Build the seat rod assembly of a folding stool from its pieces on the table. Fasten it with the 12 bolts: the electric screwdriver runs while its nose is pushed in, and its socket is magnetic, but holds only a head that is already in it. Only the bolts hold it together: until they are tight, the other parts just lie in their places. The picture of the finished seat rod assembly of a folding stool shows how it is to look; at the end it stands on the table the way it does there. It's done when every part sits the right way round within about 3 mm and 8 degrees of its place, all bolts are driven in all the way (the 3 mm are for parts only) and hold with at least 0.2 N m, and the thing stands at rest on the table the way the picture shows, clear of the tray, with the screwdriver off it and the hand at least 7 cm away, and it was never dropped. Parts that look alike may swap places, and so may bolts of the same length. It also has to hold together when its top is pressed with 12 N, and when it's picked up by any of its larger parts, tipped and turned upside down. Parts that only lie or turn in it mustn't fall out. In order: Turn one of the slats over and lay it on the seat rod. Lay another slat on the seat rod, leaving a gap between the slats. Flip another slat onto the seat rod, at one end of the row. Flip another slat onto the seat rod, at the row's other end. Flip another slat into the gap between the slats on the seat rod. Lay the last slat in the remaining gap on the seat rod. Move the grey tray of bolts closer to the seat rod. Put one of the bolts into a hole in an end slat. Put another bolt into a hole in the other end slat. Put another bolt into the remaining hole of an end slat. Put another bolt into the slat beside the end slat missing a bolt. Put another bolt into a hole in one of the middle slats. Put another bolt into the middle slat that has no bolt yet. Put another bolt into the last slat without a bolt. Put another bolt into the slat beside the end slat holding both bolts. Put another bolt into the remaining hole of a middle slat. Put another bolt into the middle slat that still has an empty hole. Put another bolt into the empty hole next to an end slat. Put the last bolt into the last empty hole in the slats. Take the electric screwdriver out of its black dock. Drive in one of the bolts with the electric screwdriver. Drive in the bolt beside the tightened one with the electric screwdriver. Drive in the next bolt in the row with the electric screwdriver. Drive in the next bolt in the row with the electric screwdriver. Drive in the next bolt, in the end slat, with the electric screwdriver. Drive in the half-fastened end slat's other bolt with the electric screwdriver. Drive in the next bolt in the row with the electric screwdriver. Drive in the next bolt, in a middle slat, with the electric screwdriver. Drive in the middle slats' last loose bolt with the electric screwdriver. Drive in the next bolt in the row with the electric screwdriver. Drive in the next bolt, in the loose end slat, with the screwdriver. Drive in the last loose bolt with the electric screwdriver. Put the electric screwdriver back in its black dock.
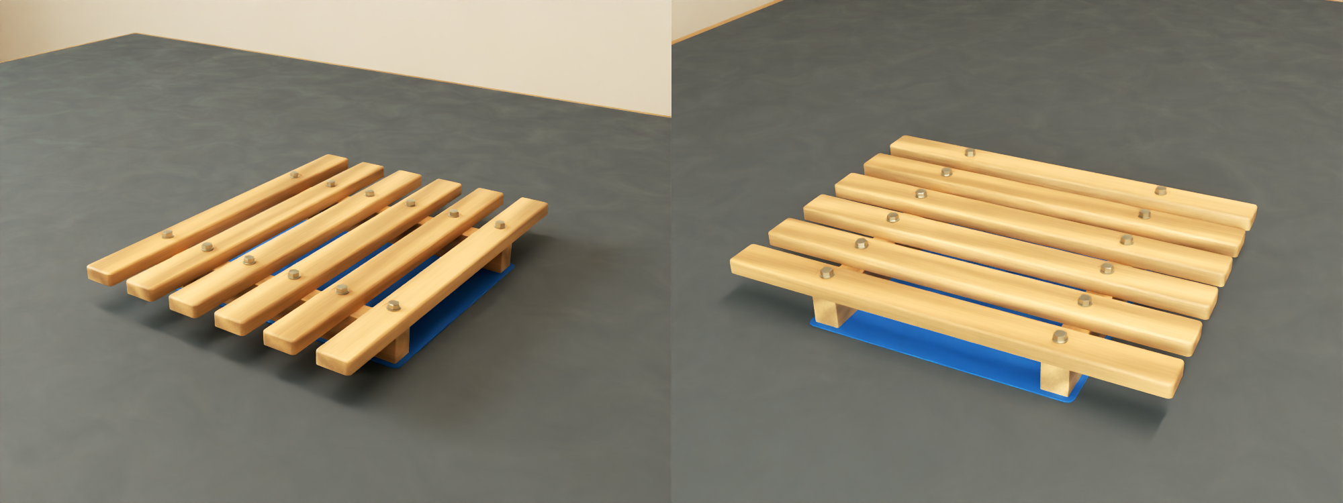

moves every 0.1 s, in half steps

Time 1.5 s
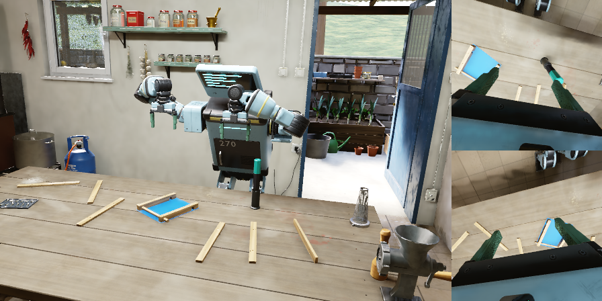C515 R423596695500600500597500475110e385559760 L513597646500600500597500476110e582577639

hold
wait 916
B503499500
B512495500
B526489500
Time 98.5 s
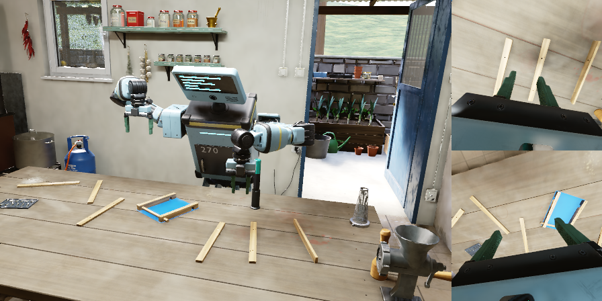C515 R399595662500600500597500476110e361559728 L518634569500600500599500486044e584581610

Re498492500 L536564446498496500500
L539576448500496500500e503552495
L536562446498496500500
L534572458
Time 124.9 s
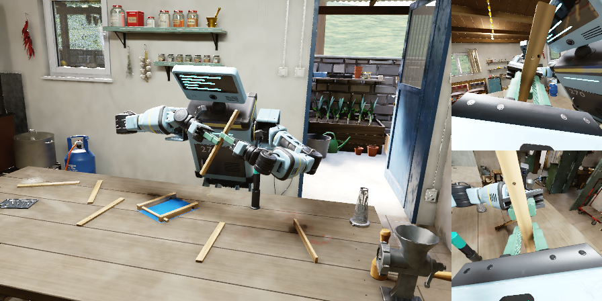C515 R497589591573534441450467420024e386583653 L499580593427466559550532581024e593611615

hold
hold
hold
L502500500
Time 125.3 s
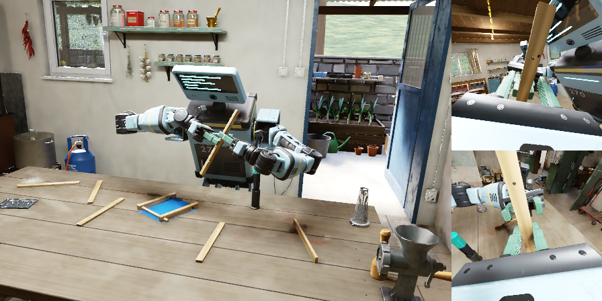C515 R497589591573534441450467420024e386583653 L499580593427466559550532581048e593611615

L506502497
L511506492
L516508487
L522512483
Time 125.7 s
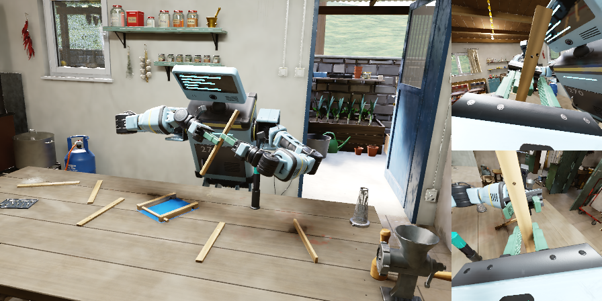C515 R497589591573534441450467420024e386583653 L502581591427466559550532581048e594612615

L530516481497500496500
L532520483493500493500
R500494500 L532522485490500487500
R500488500 L531526491487500482500e515476506
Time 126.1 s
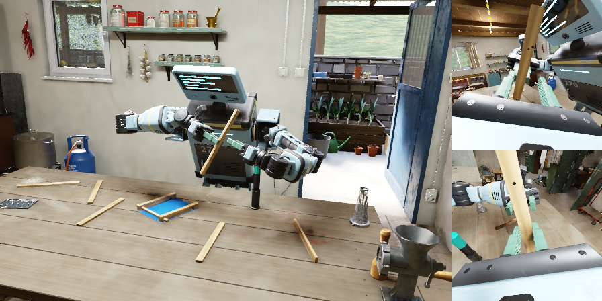C515 R497588591573534441450467420024e386583653 L509586587425475560552533579048e596611616

R500480502 L530530498483500478500
R496476503 L531532502478500475500
R490482501505502503500 L529538506478500473500
R480488503507504505500 L530534510477500471500
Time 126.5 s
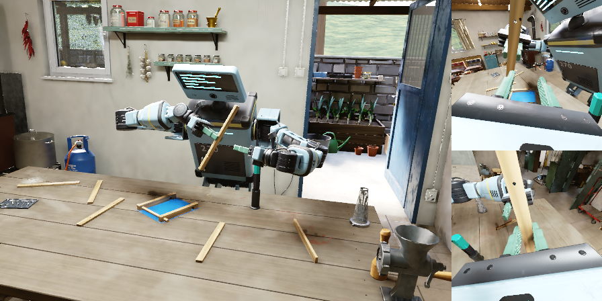C515 R495584592572536441450468419024e386579654 L516594588422499562559534574048e600605617

R469506507511504508500 L530534510477500471500
R455526511516506514500 L529534508475502471500
R443548511521508517500 L529536506475502471500
R435564514525510520500 L531534505477500471500e522472513
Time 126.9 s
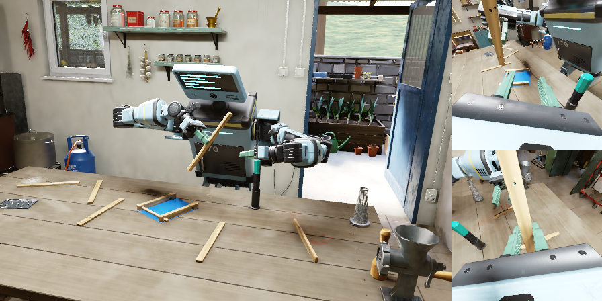C515 R484591594564551443449474418024e382577658 L522601590425527560566533567048e605600620

R430572517528510522500 L531536505477500471500
R428574517528510522500 L531536505475500471500
R428578517528510524500e481498521 L529538504477500469500
R430578519528510524500 L531538503477500469500
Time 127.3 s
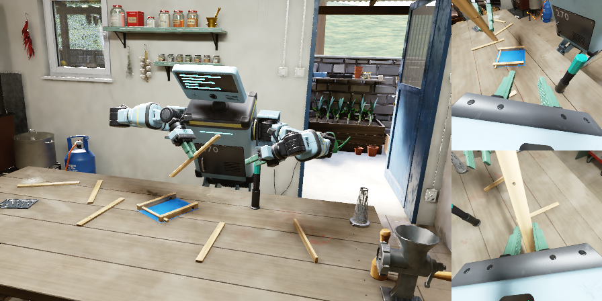C515 R468608598549572452446482418024e376578663 L529610591435554553573528562048e609596623

R428578519528512522500 L533536503477500471500e518480515
R428580519528512522500 L533534503475500471500
R432582520528510524500 L531536503475500471500
R436584520530510524500 L533536503477500471500
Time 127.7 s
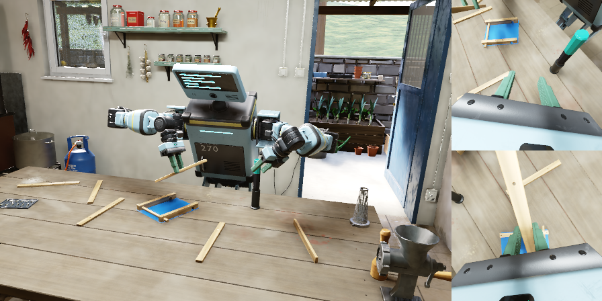C515 R453626602532588466442490419024e373579666 L536618592449575541579522557048e613592626

R434578516528512522500 L533534503477500471500
R432576518528512522500 L533534503477500471500
R434578520528510522500 L531532502477500471500
R438580519526510522500e505512491 L533532501477500471500
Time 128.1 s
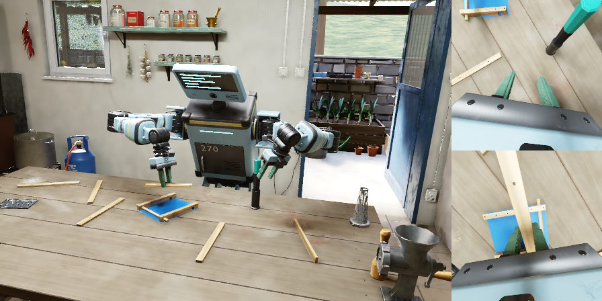C515 R438644607514598484436497423024e373584666 L544625592467591526583514554048e617591629

R446574516523510521500 L533532501477500471500e512492512
R456564515521508517500 L533532501477500471500
R465554511514506512500 L530528500478502473500
R473550510512504510500 L528530500480500475500
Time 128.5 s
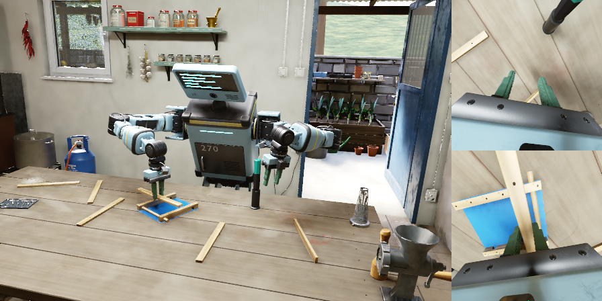C515 R429658610502600497432499427024e374586664 L551632592488599510585505552048e619590631

R485534506 L526522498483500478500
R496522503502500502500 L522518501485500482500
R498514500 L514512502490500487500
R500510500 L506506501495500493500
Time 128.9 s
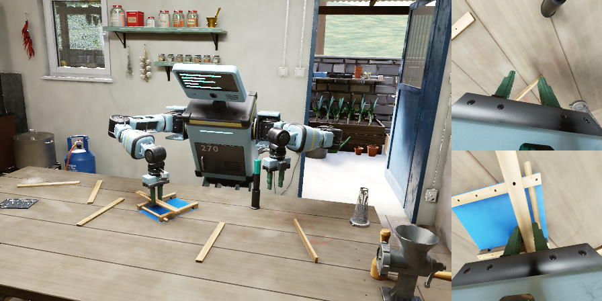C515 R427663610500600500432500427024e375589663 L555635592500600500585500552048e620590633

L502504500
hold
R500500500 L500500500
hold
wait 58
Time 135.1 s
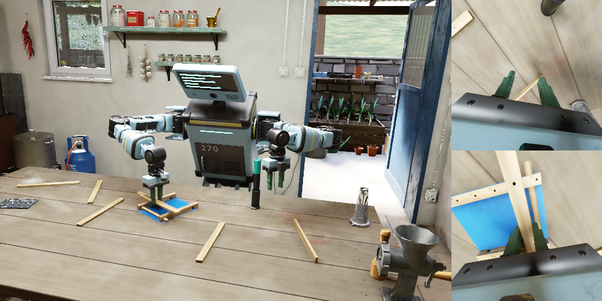C515 R427663610500600500432500427024e374589663 L555636592500600500585500552048e620590632

R500506502
R502512502
R502518502
R502520502
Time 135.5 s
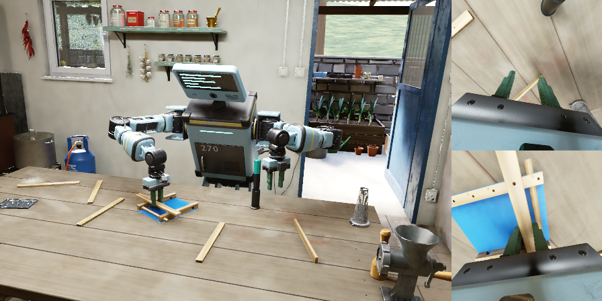C515 R428666611500600500432500427024e375591663 L555636592500600500585500552048e620590632

R502518502
R500514502
R500512500
R500510500
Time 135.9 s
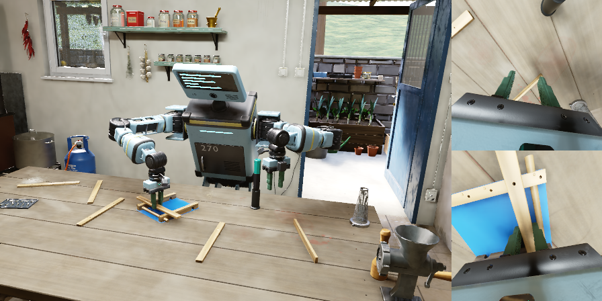C515 R428669611500600500432500427024e375592662 L555635592500600500585500552048e620590632

R500508500
R500510500
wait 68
R500508500
R500504500
R500502500500500500514
R500502500500500500505
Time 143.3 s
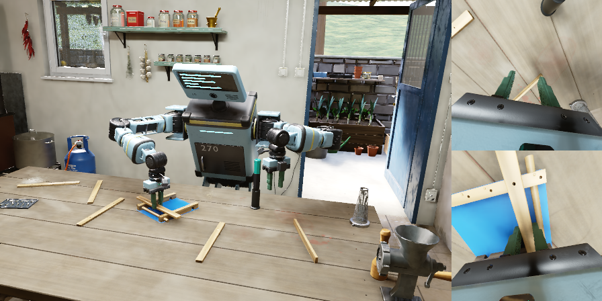C515 R428669611500600499432499427029e375592662 L555636592500600500585500552048e620590632

hold
hold
R500496500
R500492500
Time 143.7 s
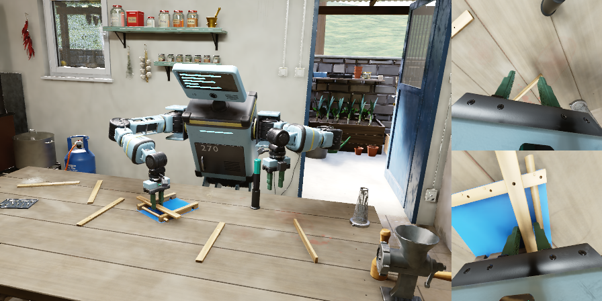C515 R428669611500600499432500427029e375592662 L555636592500600500585500552048e620590632

R500486500
R500476500
R500468498
R500466498
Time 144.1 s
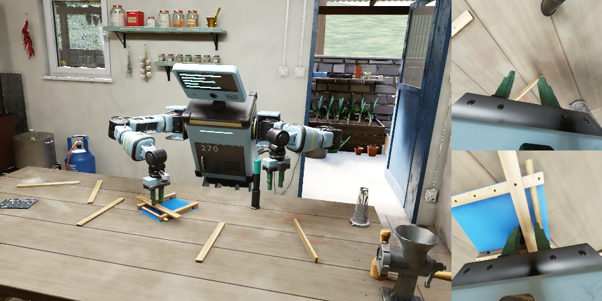C515 R428664611500600499432499427029e374590663 L555636592500600500585500552048e620590632

R500464502500500500515
R500460502
R500464502
R500474502
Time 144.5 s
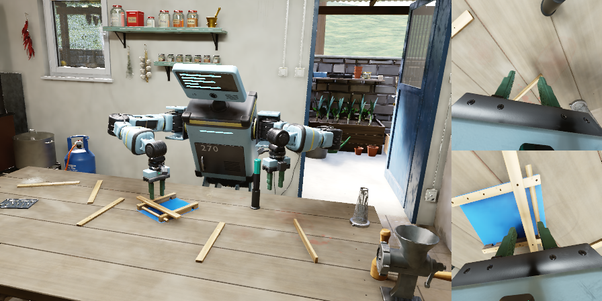C515 R428656611500600499432499427044e374587664 L555636592500600500585500552048e620590632

R500482500
hold
hold
hold
hold
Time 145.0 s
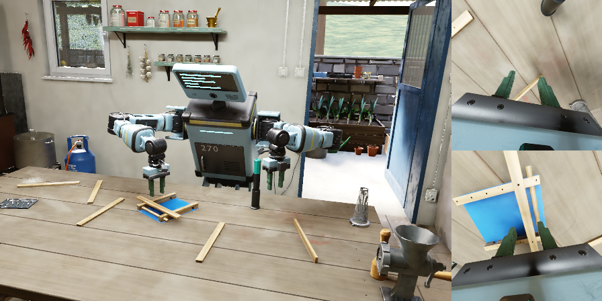C515 R428653611500600499432499427044e374586664 L555636592500600500585500552048e620590632

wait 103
L500498500
L500494500
L500486500
L498478500
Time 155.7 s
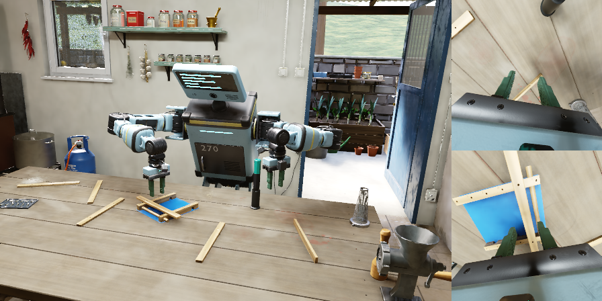C515 R428653611500600499432499427044e374586664 L555634592500600500585500552048e620590632

L501474496500502500500
L506476487500504500492
L514484474500506500500
L522496460500510500500
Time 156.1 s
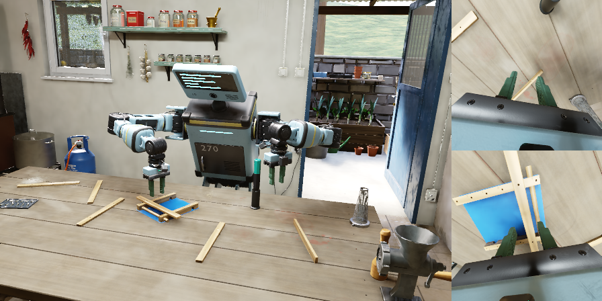C515 R428653611500600499432499427044e374586664 L556629589500600500587500550040e619588632

L531512447500514500500
L537526438500518500500
L538536430500520500500e490506489
L537544420498520500500
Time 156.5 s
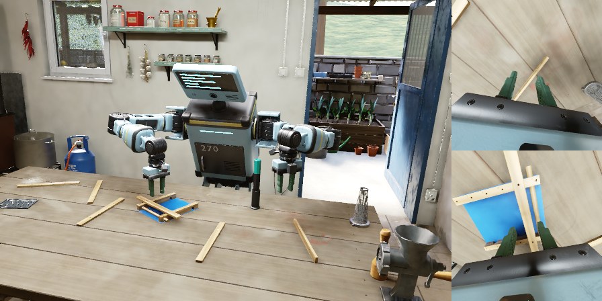C515 R428653611500600499432499427044e374586664 L564634576500600501593500538040e617590630

L536546418498520498500
L539548421500522498500
L539550425500522500500
L540552427498522500500
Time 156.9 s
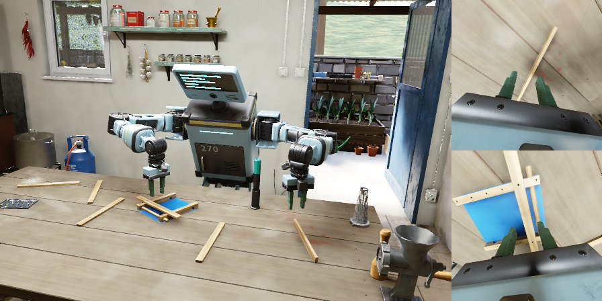C515 R428653611500600499432499427044e374586664 L572645558500600501597500522040e611593624

L537552434498520500500
L534550442498516498500
L526544456498514498500
L520534469498510500500
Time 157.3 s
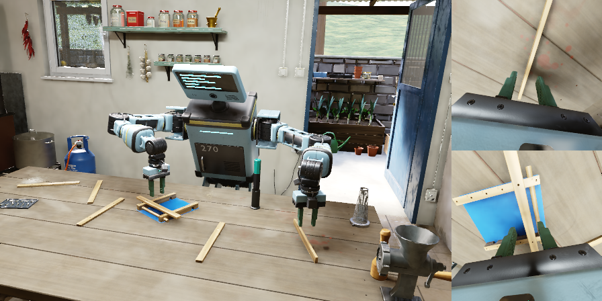C515 R428653611500600499432499427044e374586664 L580655546501600501600499509040e604597619

L511522480498506500500
L505514491
L501508496
hold
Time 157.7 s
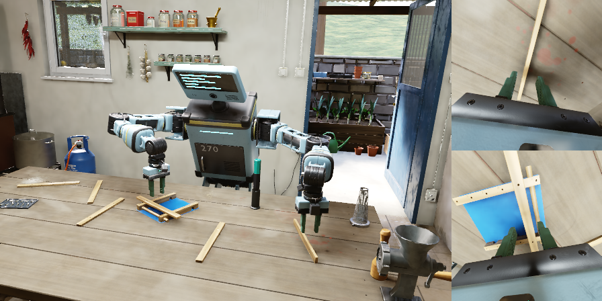C515 R428653611500600499432499427044e374586664 L581659543500600500600500506040e601599617

hold
hold
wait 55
L498504500500500500484
L498510500
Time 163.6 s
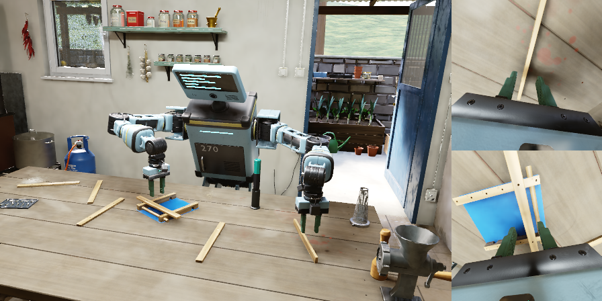C515 R428653611500600499432499427044e374586664 L581659543500600500600500507039e601599617

L498520502
L500534502
L500542500
L500542500
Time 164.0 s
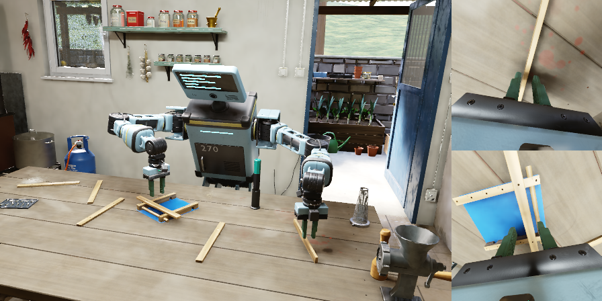C515 R428653611500600499432499427044e374586664 L581666543500600500600500507024e601602617

L500536498
L500530500
L498524500
L500518500
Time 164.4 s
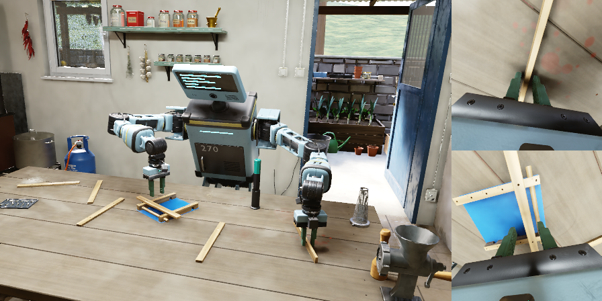C515 R428653611500600499432499427044e374586664 L581673543500600500600500506024e599605617

L500508500
hold
hold
L500500500500500500476
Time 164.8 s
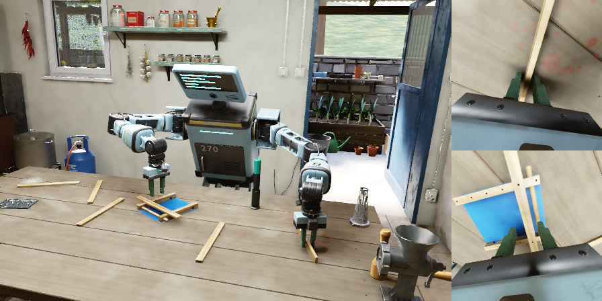C515 R428653611500600499432499427044e374586664 L581674543500600500600500506023e599606617

hold
hold
hold
hold
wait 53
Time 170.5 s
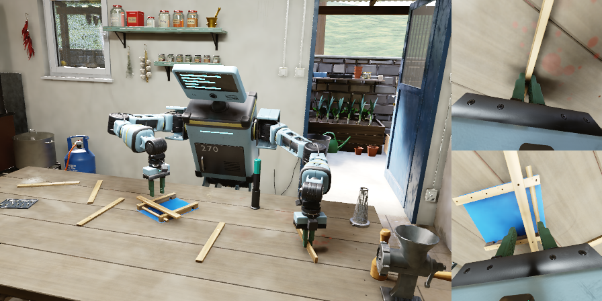C515 R428653611500600499432499427044e374586664 L581674543500600500600500506009e599606617

R506496497498496500500 L502496500
R512490496494494501508 L502490500
R520484497492490501500e507484495 L500480500
R530480496488486504500 L498474500
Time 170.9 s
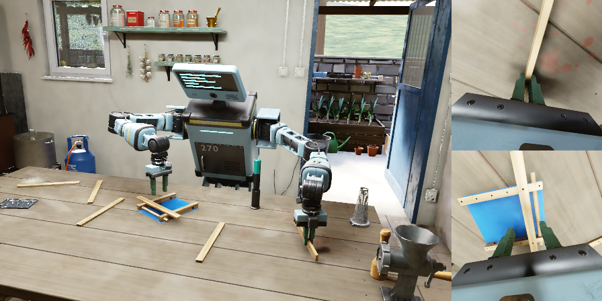C515 R431651610499600494436495423052e374584664 L581671543500600500600500506009e600604617

R542474494484480504500 L494468503502498500500
R550470495481476505500 L489468508504494497500
R553464492479476505500 L481462511505488495500
R553464492479474505500 L476464518509482495500
